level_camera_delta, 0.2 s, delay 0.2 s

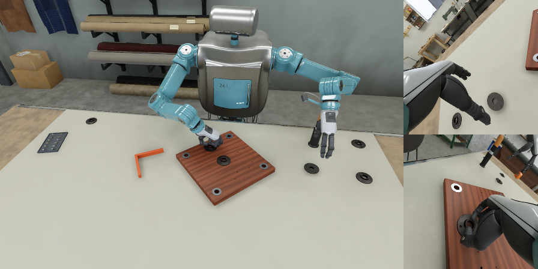R 15 761 850, -6 99 14, 99 8 -13, 12, tips 17 29 106, 18 65 108, 6 45 63. L 437 648 719, 0 100 0, 9 0 100, 96, tips 15 12 123, 21 -106 124, 4 -106 125. Base. Camera 1550, -2 63 78, 100 3 0

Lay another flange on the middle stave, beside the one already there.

R501499501501499499488t501506497i501495498m500500500 L500500500500500500500 B500500500
